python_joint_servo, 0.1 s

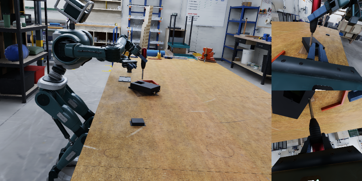R joints 92 27 -81 112 -134 84 -105, 536 -30 211, 77 13 -63, -17 99 0, 33. L joints 37 54 -51 113 -47 24 -74, 464 65 136, 34 -94 -5, -94 -34 -3, 12. Torso joints 267. Base. Camera 429 -1713 511, 3 95 -30, 100 -1 6
right.servo_j([1.602, 0.472, -1.413, 1.963, -2.344, 1.474, -1.839])
right.gripper.move(0.033)
left.servo_j([0.647, 0.941, -0.887, 1.974, -0.813, 0.413, -1.287])
left.gripper.move(0.012)
torso.move(0.267)
base.move(0.000, 0.000, 0.000)

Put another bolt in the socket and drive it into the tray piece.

right.servo_j([1.602, 0.472, -1.412, 1.964, -2.345, 1.475, -1.839])
right.gripper.move(0.000)
